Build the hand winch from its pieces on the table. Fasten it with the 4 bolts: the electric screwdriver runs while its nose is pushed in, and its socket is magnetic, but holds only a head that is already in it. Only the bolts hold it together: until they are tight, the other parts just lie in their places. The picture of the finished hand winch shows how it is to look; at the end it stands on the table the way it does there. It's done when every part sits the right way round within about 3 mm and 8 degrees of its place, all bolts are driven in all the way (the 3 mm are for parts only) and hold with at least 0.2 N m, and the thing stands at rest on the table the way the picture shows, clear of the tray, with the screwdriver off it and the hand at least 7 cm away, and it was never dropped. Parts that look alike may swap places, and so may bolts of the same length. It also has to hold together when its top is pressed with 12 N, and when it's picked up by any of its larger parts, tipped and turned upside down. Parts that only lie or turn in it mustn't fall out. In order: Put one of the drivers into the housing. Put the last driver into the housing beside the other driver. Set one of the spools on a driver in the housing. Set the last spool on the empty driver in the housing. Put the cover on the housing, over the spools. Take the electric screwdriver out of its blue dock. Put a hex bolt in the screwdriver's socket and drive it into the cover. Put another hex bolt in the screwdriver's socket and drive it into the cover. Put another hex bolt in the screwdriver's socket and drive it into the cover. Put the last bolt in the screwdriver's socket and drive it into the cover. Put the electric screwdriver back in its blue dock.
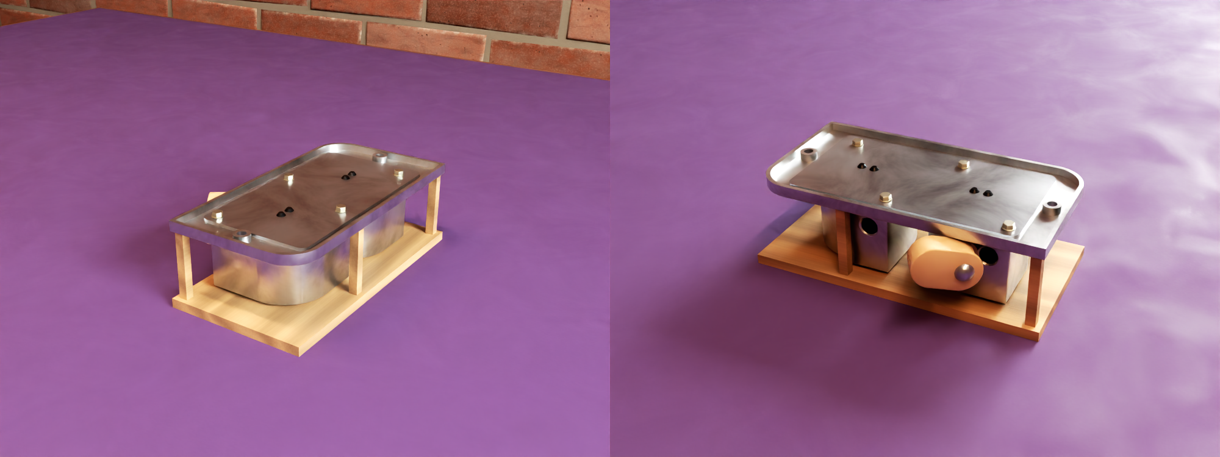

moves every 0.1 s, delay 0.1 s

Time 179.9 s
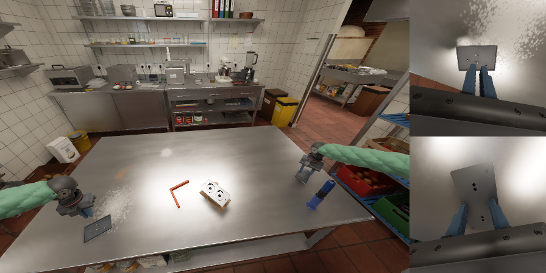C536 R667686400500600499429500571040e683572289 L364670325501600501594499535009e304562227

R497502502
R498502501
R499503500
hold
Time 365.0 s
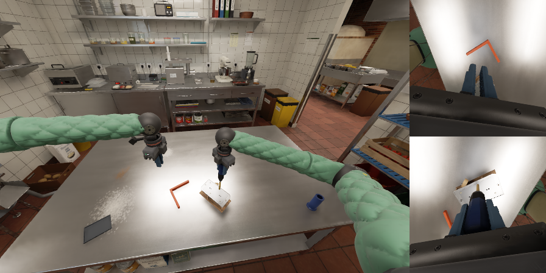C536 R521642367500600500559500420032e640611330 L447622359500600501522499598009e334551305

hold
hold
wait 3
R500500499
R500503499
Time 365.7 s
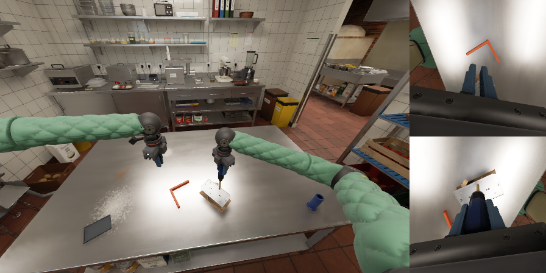C536 R522642367500600500559500420032e639614330 L447622359500600501522499598009e334551305

R500505499
R500505499
hold
hold
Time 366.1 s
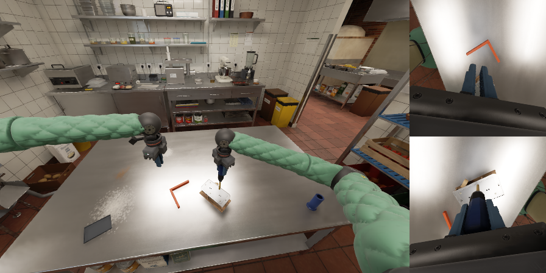C536 R522643367500600500559500420032e639614330 L447622359500600501522499598009e334551305

R500503499
hold
R500504498
hold
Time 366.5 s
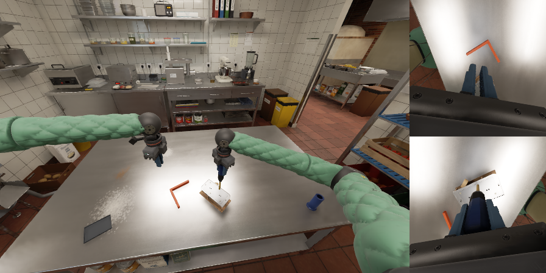C536 R522643367500600500559500420032e639614330 L447622360500600501522499598009e334551305

hold
R500503499
hold
hold
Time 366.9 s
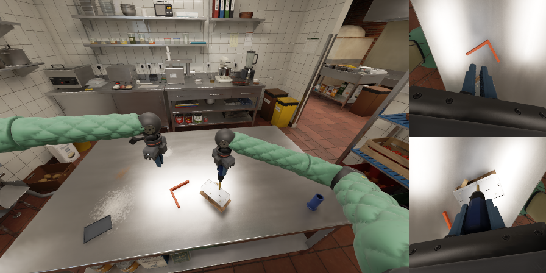C536 R521643367500600500559500420032e639614330 L447622360500600501522499598009e334551306

R500504499
hold
hold
hold
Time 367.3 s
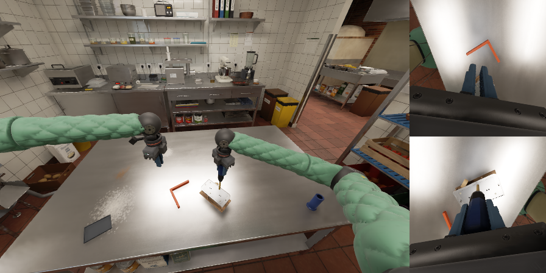C536 R521643367500600500559500420032e639614330 L447622360500600501522499598009e334551306

hold
hold
hold
hold
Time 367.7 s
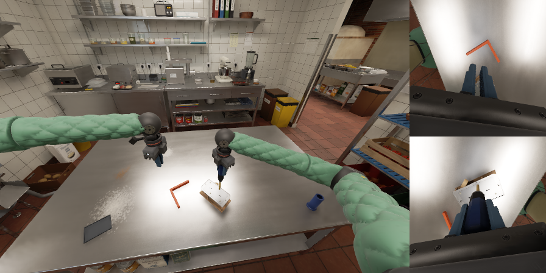C536 R521644367500600500559500420032e639614330 L447622360500600501522499598009e334551305

hold
hold
hold
R500504498
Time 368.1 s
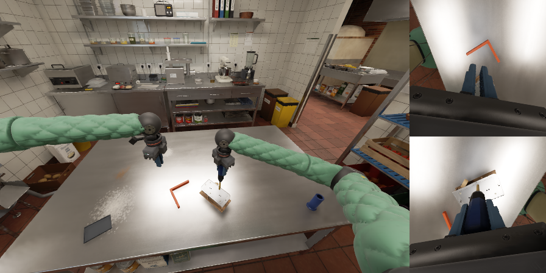C536 R521644367500600500559500420032e639614330 L447622360500600501522499598009e334551305

hold
hold
hold
hold
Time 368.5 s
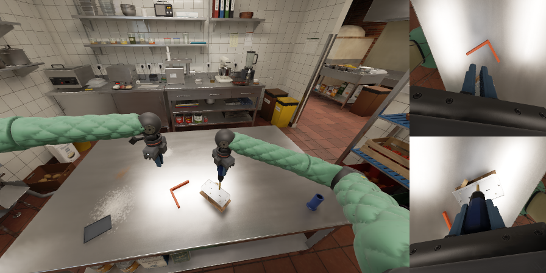C536 R521644367500600500559500420032e639615330 L447622360500600501522499598009e334551306

hold
hold
hold
hold
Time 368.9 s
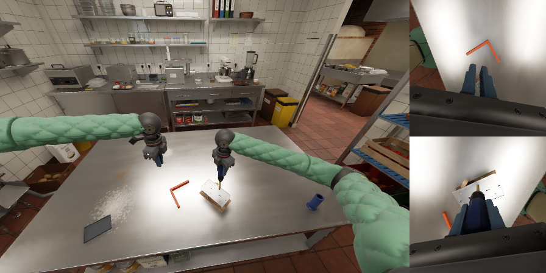C536 R521644367500600500559500420032e639615330 L447622360500600501522499598009e334551305

R500504499
hold
hold
hold
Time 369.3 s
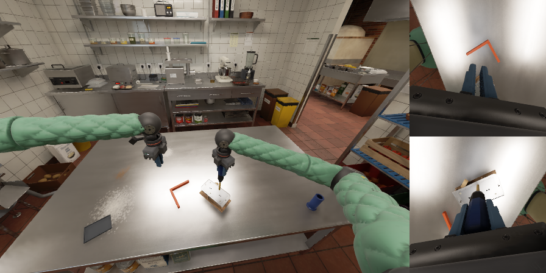C536 R521644367500600500559500420032e639615330 L447622360500600501522499598009e334551306

hold
hold
hold
hold
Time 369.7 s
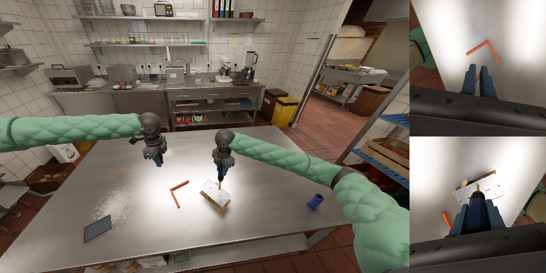C536 R521644367500600500559500420032e639615330 L447622360500600501522499598009e334551306

hold
hold
Re467576472
hold
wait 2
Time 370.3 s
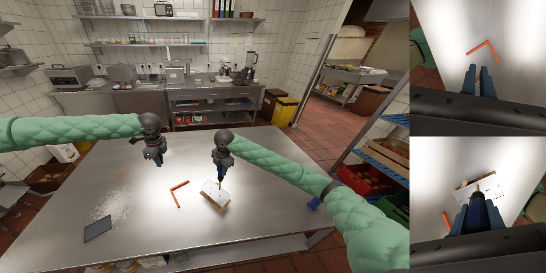C536 R521644367501600500559499420032e632629325 L447622360500600501522499598009e335551305

hold
hold
hold
hold
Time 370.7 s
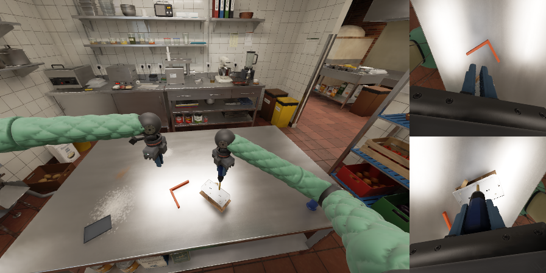C536 R521644367500600500559500420032e631633323 L447622360500600501522499598009e334551306

hold
hold
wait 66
R500502499
R500501499e503494502
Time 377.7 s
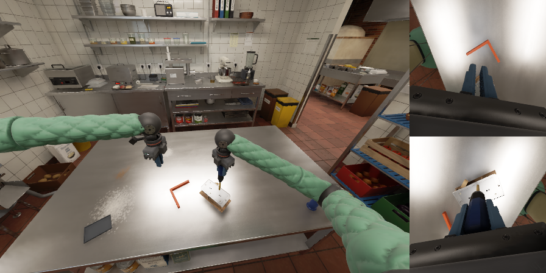C536 R522644367501600500559500420032e631633323 L447622360500600501522499598009e335551306

R500496499e506485507
R500488498e508478511
R504480498501501500500e512469513
R511471497501503500500e519459512
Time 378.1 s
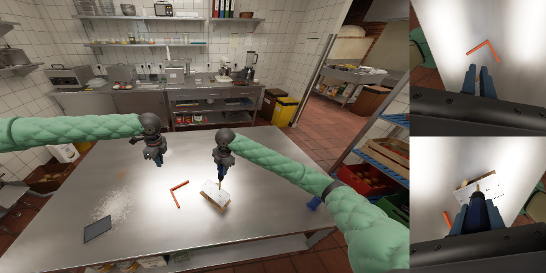C536 R522642367500600500559500419032e634627325 L447622359500600501522499598009e334551305

R520465496500505500500e528448509
R528462494500507500500e535440504
R536463494500508501500e541434495
R541469494499508501500e541445484
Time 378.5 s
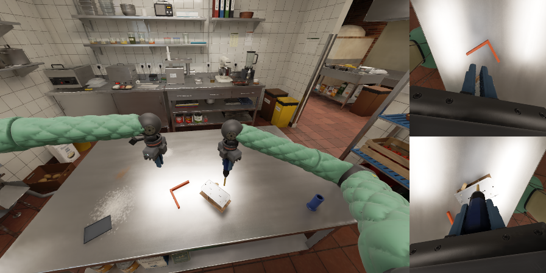C536 R529630365501600501554500416032e646606328 L447622359500600501522499598009e334551305

R546478493499509500500
R549489492500509500500
R550496492500508500500
R552497493500508500500
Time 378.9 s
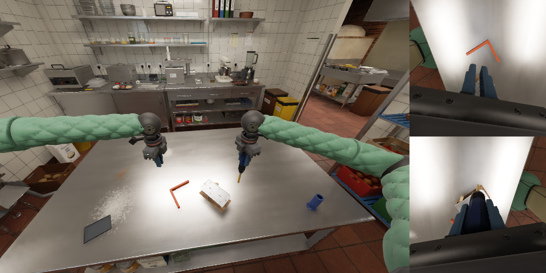C536 R548621363500600500542500409032e664588316 L447622359500600501522499598009e334551305

R552497492500508499500e532478457
R550497492500508499500
R550497492500508500500
R551497492500509500500
